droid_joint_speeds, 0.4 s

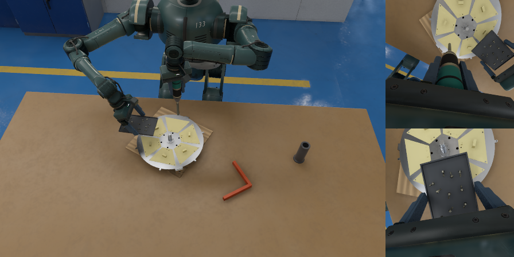R joints 77 51 -78 101 -79 72 -44, 473 -146 133, 1 47 -88, 100 0 1, 96. L joints 107 17 -84 97 -72 98 107, 399 10 280, -1 0 -100, 42 -91 0, 36. Torso joints 334. Base. Camera 1249 209 1173, -60 -10 -80, -16 99 0

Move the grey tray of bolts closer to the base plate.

[0.00, 0.00, 0.00, 0.00, 0.00, 0.00, 0.00, 0.22, 0.00, 0.00, 0.00, 0.00, 0.00, 0.00, 0.00, 0.80, 0.000, -0.028, -0.005, -0.524]
